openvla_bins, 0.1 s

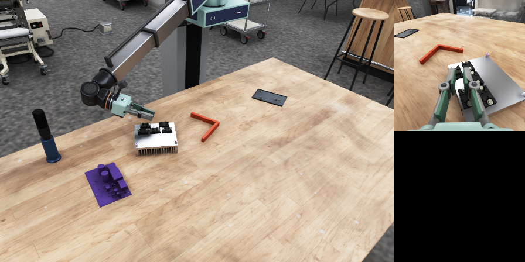R -178 -61 1108, 94 33 8, -14 60 -79, 13. Base. Camera 723, 4 -79 -61

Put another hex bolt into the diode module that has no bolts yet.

142 122 136 131 123 135 36 128 128 128
